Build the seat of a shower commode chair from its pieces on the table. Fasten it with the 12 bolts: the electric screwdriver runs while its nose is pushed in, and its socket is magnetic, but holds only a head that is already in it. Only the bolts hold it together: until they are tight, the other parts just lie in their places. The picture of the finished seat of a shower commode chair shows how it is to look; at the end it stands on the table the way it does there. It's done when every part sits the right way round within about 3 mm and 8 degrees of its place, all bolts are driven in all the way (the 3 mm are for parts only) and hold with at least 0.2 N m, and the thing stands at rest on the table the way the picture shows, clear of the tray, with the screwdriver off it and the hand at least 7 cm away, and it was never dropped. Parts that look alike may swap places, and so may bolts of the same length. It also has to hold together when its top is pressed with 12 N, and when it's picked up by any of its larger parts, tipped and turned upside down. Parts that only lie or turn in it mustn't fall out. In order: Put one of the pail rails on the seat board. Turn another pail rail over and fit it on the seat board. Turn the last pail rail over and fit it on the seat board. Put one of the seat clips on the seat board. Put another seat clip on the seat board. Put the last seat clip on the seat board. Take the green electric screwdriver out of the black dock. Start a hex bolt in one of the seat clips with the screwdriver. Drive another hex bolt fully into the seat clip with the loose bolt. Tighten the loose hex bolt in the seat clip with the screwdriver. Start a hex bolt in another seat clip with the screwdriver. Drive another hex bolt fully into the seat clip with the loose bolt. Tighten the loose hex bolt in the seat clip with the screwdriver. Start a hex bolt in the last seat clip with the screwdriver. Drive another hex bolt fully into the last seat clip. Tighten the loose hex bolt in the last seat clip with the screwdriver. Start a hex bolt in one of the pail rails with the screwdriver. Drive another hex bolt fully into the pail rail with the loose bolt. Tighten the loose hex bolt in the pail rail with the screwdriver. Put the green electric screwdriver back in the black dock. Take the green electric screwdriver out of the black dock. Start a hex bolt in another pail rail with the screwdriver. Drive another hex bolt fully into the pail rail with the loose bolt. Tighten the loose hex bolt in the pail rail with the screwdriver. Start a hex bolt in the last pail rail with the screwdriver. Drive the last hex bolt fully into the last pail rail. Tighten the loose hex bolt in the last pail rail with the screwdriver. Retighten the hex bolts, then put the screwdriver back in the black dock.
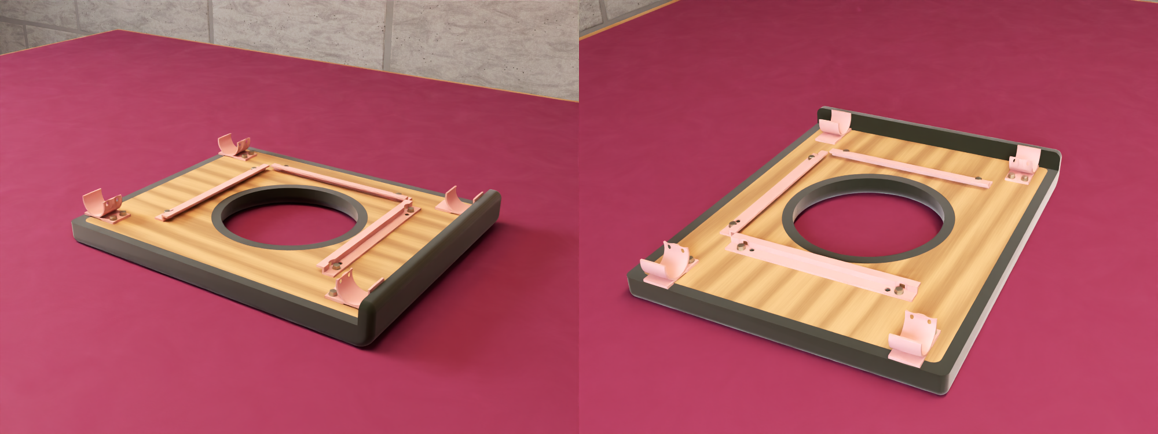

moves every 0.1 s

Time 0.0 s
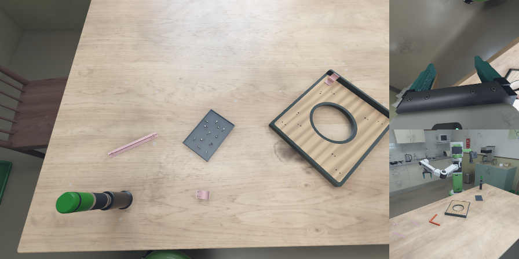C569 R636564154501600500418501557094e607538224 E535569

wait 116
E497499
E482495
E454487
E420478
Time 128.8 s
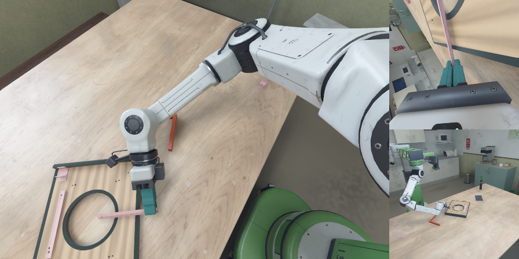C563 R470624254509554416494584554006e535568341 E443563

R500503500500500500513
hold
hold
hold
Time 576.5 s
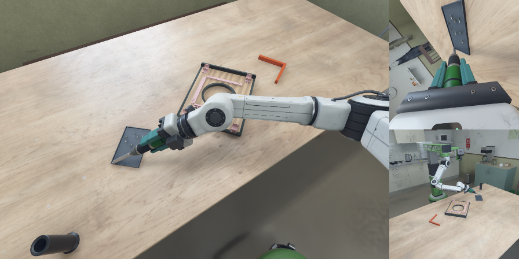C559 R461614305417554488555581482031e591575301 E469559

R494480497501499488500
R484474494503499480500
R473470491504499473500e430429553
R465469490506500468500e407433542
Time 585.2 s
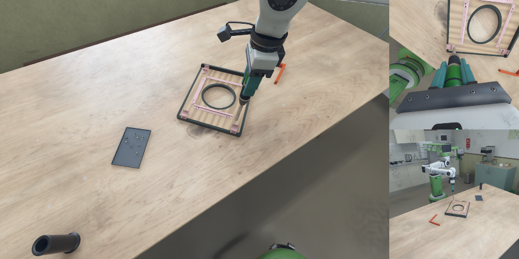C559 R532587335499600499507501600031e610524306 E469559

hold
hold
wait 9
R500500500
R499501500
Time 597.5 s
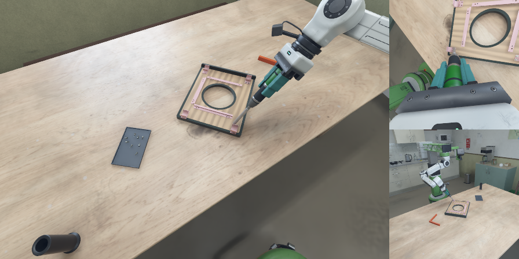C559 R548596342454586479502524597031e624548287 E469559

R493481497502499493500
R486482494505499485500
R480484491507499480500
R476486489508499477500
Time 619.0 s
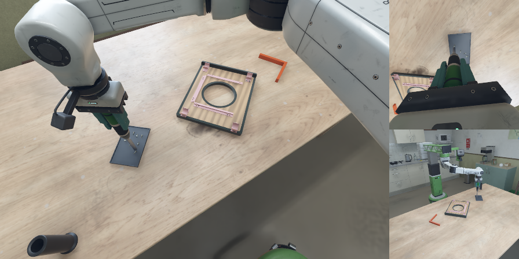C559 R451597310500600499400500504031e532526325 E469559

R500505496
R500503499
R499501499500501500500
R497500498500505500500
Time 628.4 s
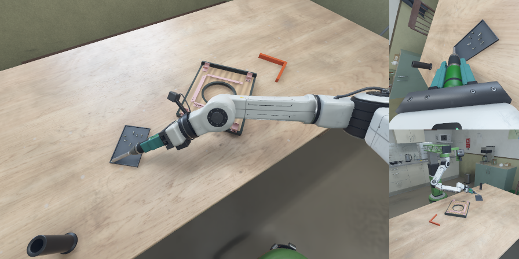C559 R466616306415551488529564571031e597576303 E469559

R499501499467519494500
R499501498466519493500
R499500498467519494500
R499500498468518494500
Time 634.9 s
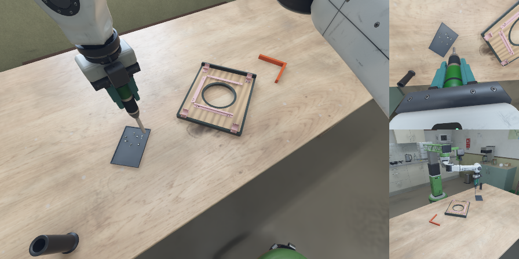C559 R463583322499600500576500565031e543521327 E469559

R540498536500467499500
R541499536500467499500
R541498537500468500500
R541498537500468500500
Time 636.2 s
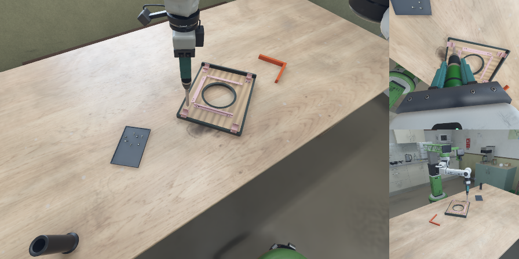C559 R495587351499600500497500600031e574525326 E469559

hold
hold
hold
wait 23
R500500500
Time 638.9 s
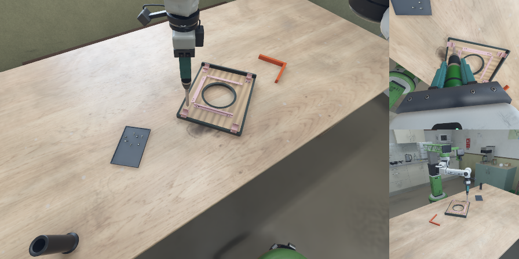C559 R495587351499600500497500600031e574525326 E469559

R500501500
R500502500
R500503500
R500504500
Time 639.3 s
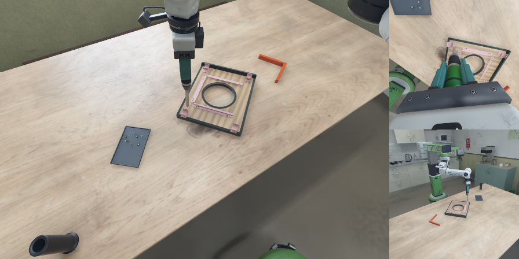C559 R495589351499600500497500600031e574526326 E469559

R500505500
R500505500
R501504500
R501503499
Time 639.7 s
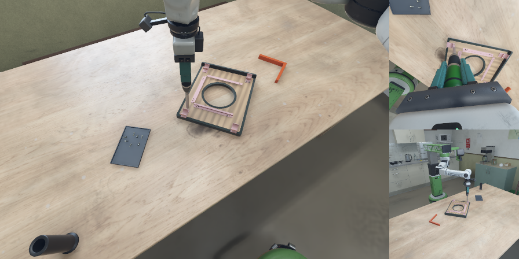C559 R495591351499600500497500600031e574527326 E469559

R500502499
R500502499
R500501499
R500501499
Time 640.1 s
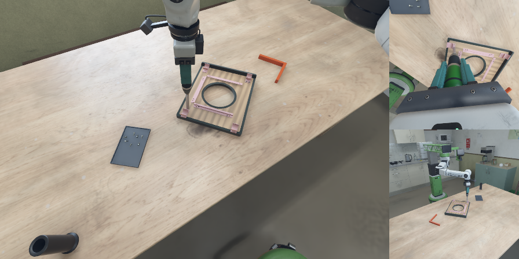C559 R495593351499600500497500600031e574528326 E469559

R500501499
R500502499
R500502500
R500503500
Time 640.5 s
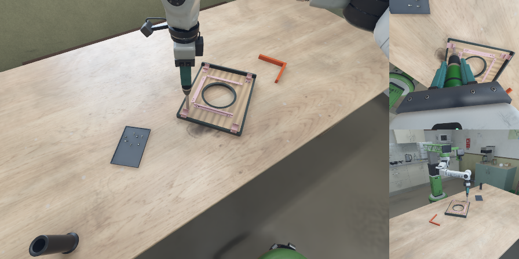C559 R495594351499600500497500600031e574528326 E469559

R500503499
R500499500
R500499500
hold
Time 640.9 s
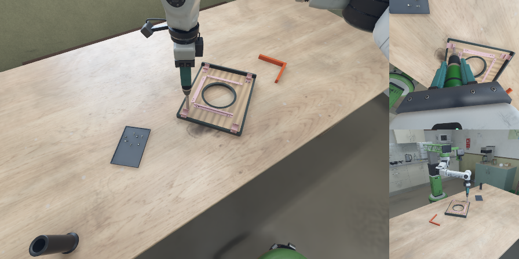C559 R495594351499600500497500600031e574529327 E469559

hold
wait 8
R500500500
R499500501
R498501499
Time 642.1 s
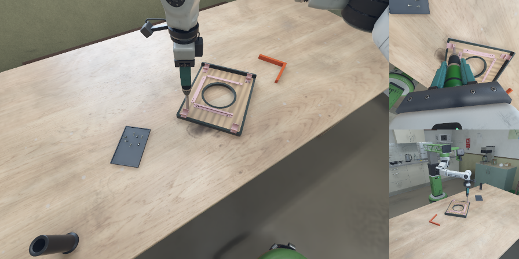C559 R494594351499600500497500600031e574529327 E469559

R498500497500500500500
R501500498
R503500500
R500500501
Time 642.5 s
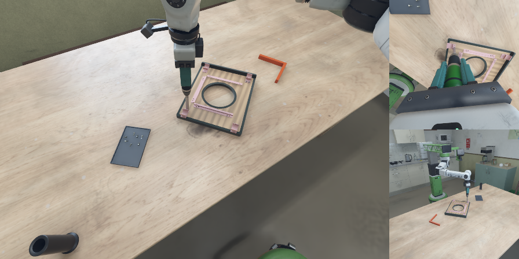C559 R495594350498600500497500600031e574529326 E469559

R497499501
R498499498
R502500496
hold
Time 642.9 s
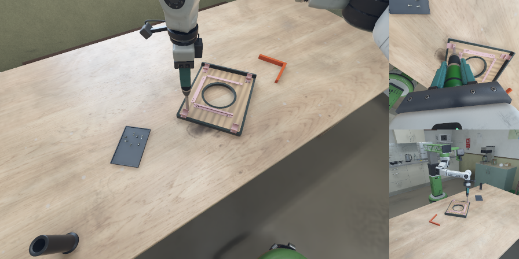C559 R494594350499600501497499600031e574528327 E469559

R501501499
R500503501
R499504501
R499504501
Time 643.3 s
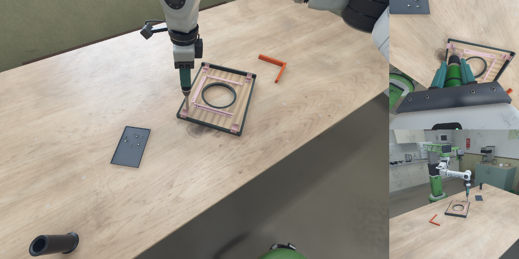C559 R494595350499600500497500600031e574529327 E469559

R499504500
R500504500
hold
hold
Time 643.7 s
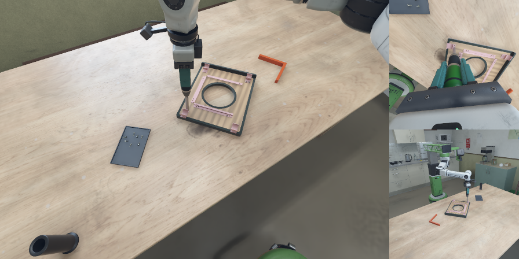C559 R494595350500600500497500600031e573529327 E469559

hold
hold
hold
hold
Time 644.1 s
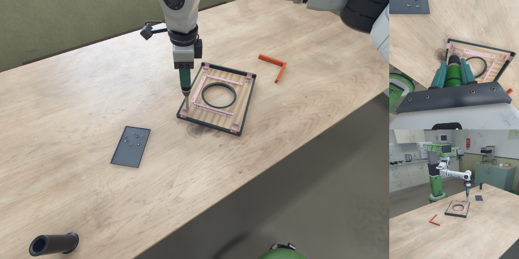C559 R494595350499600500497500600031e573529327 E469559

hold
hold
hold
hold
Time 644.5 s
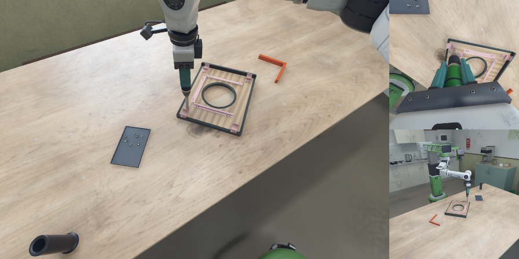C559 R494595350499600500497500600031e573529327 E469559

hold
hold
hold
R500501500
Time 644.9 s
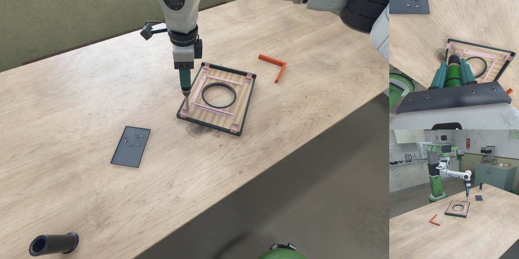C559 R494595350499600500497500600031e573529327 E469559

R500499500
R500498500
R499498500
hold
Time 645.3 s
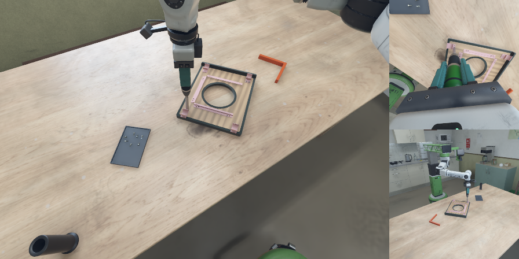C559 R494595350500600500497500600031e573529327 E469559

hold
R500498500
hold
hold
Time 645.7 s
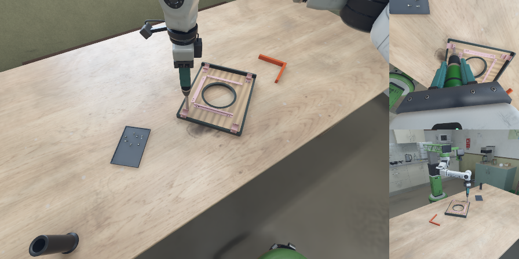C559 R494595351500600500497500600031e573529327 E469559

hold
hold
hold
hold
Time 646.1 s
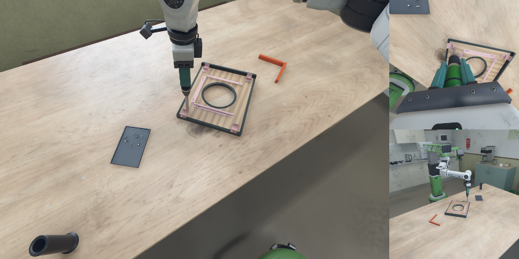C559 R494595351500600500497500600031e573529327 E469559

hold
hold
hold
hold
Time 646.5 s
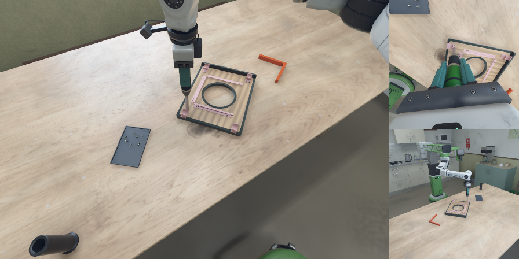C559 R494595351500600500497500600031e573529327 E469559

hold
hold
hold
hold
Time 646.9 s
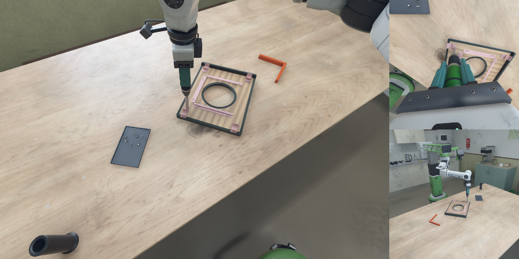C559 R494595351500600500497500600031e573529327 E469559

hold
R501499500499500501500
R503500500499500503500
R508501503497500507500
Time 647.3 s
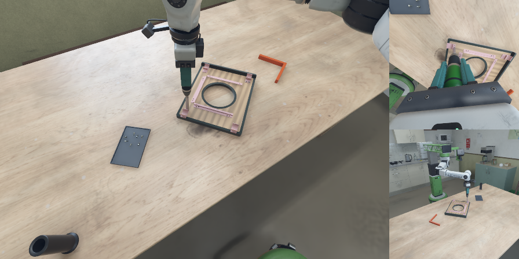C559 R495595351497600499497501600031e574529326 E469559

R515501507494500512500
R521502511491500518500
R526505512490500521500
R526507512490500522500
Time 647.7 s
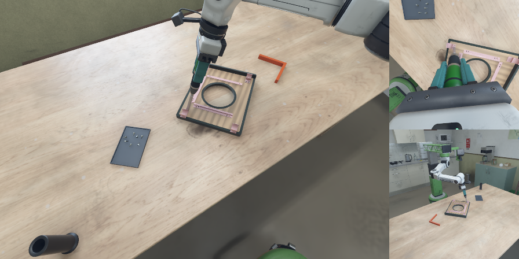C560 R503596354471595486494513599031e588539321 E469559

R523507511491500520500
R516505508493500515500
R510501505495500509500
R504494502
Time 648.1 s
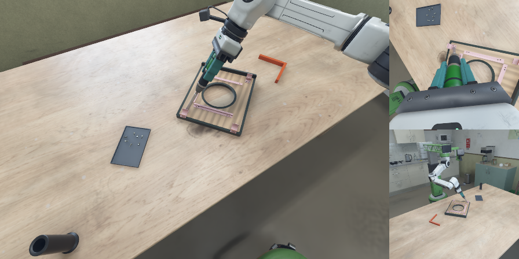C559 R511598359454586478492521598031e598551315 E469559

R502488500499500501500
R501486499
R500489499
R498488499501498500500
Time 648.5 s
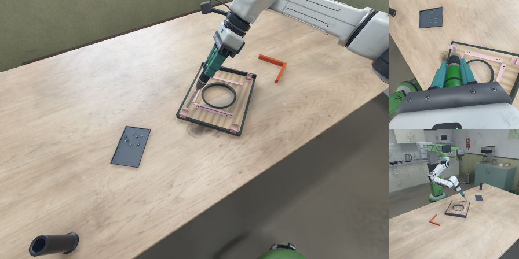C559 R511594359454586478492521597031e599549315 E469559

R495482498503496500500
R487481493506491500500
R475486486510484499500
R463491479514476498500
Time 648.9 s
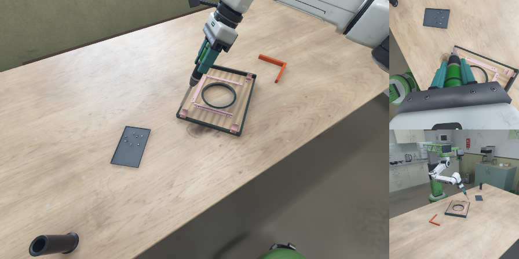C559 R503587354459589480474510596031e596544318 E469559

R457492475516471497500
R454494473516468496500
R453495473516466496500
R453495473515466495500
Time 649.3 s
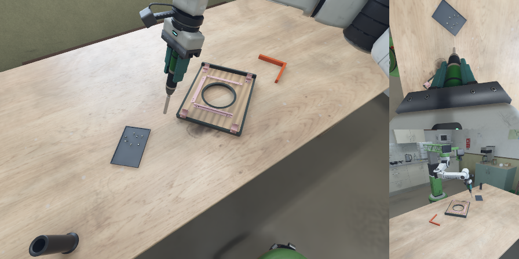C559 R483585343473595486432492573031e580537325 E469559

R453494473513466495500
R452494472512465494500
R451495473511465494500
R451495473510465493500
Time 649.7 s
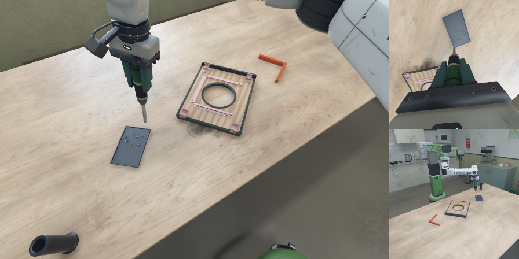C559 R463584332488599492405490528031e556529328 E469559

R452496473508466492500
R457499475506470493500
R467506480504477495500
R479515487503485497500
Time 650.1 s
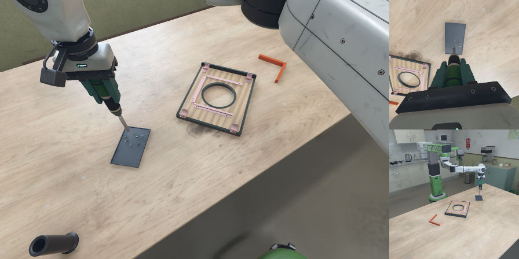C559 R446585322499600498401499488031e531525324 E469559

R490523494502492498500
R497523498
R500516500
R500508500
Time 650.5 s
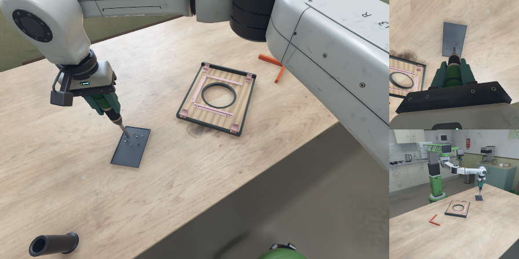C559 R445594321501600499401501483031e527530323 E469559

R500503500
R500500500
hold
hold
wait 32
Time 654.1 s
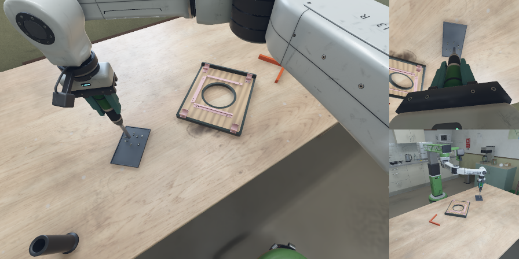C559 R445595321501600499401501484031e527530323 E469559

R501500498
R501502495
R502505492
R502506489
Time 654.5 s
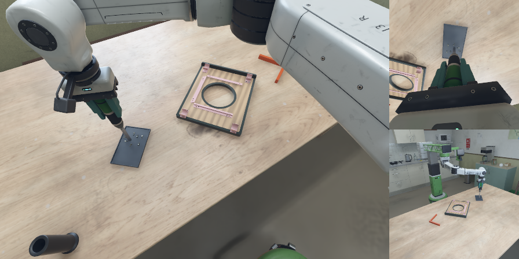C559 R445597319501600499401501484031e527531323 E469559

R502506491
R501505495
R500503499
R500502499
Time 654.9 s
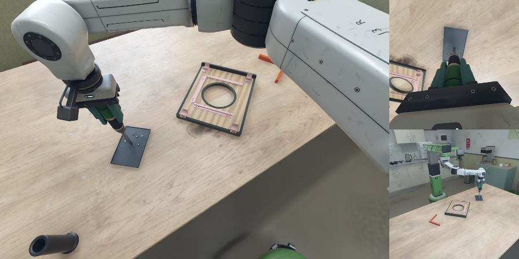C559 R446599317501600499401501484031e527532323 E469559

R499500498500503500500
R498500496500507500500
R497500493499512500500
R495500489499518500500
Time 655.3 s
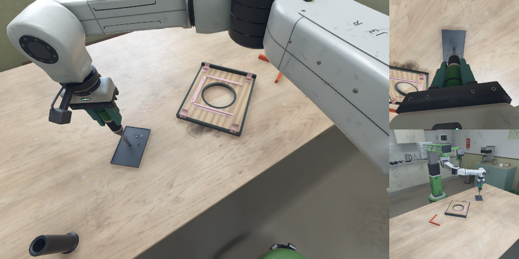C559 R444599315501600499400501497031e526532323 E469559

R494500487500522500500
R493500485500523500500e493505497
R493500485500523500500
R493500485500523500500
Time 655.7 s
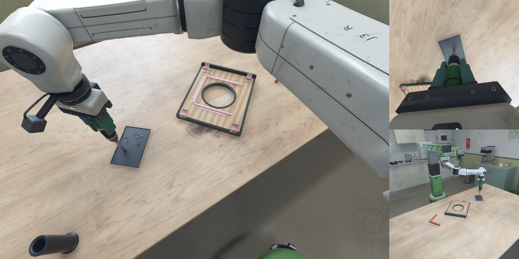C559 R441599309501600499405501531031e523533321 E469559

R493500485500523501500
R493500485499523501500
R494501487499520500500
R495500491500515500500
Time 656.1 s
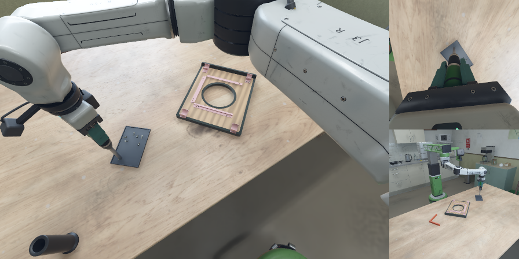C559 R439599304500600499419501558031e520534320 E469559

R496500494500509500500
R496500496
R495500497499501500500
R494500497
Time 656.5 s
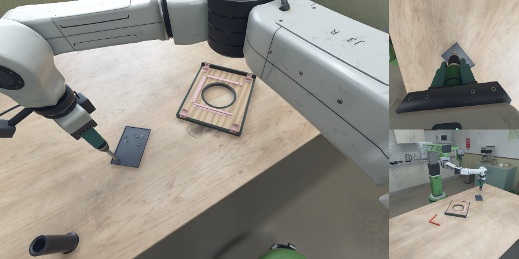C559 R437599302501600499422502563031e518534319 E469559

R493500498500500501500
R494500498
R495500498
R497500498
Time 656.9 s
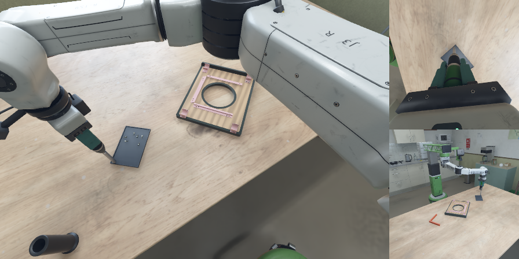C559 R434599301500600499422501563031e516534318 E469559

R499497500
R501494501
R504490504
R507489507
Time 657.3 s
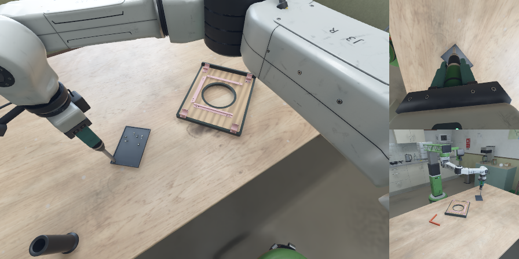C559 R436597302500600499422501563031e516533318 E469559

R508490508
R506492507
R503494505
hold
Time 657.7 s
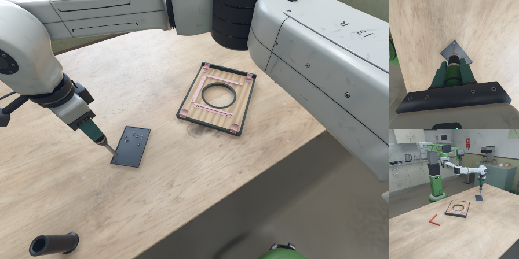C559 R437594305500600499422501563031e519531320 E469559

hold
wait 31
R502499500500500501500
R506499500499501505500
R513501501498501510500
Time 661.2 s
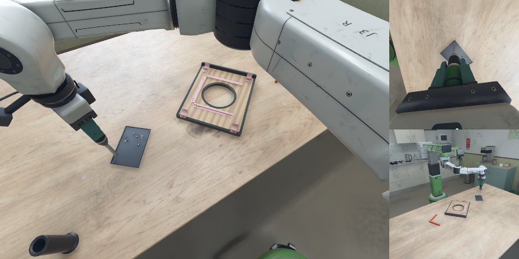C559 R438595305497600498423499563031e522532321 E469559

R525506503496502519500
R534512503495503527500
R540516503493504532500
R540521501492503533500e607553489
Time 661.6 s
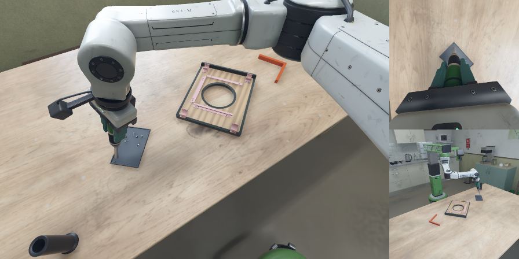C560 R450600304462592493429476567031e554545325 E469559

R538525500491503534500e602560471
R535528498492502534500e592560456
R528527498493502529500e569556450
R520523500494502522500
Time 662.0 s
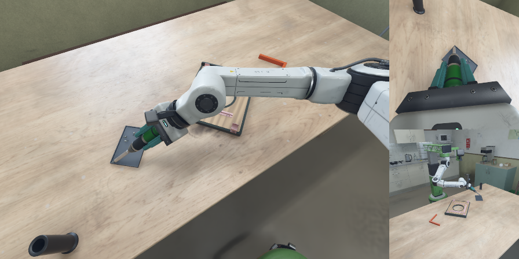C559 R466610306423563486450455573031e593569310 E469559

R511518500496501513500
R505512501499501507500
R501507500
R500504499
